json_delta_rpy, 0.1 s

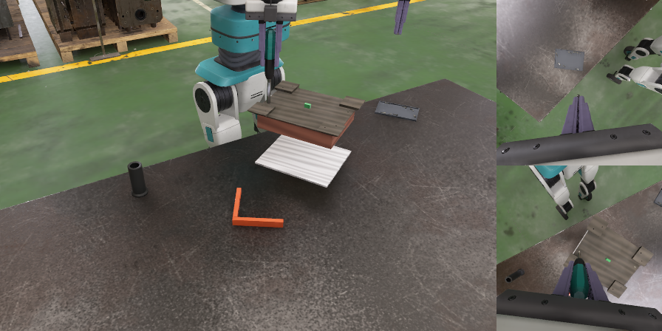R 404 -246 321, 0 0 -100, 73 69 0, 27. L 400 390 262, -1 1 -100, -76 -65 0, 2. Base. Camera 1230 -1032 802, -61 52 -59, 65 76 0

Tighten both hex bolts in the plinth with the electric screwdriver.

{"right": {"position": {"x": -1.2, "y": 0.7, "z": 0.5}, "grip": 0.13}, "left": {"grip": 0.00}}
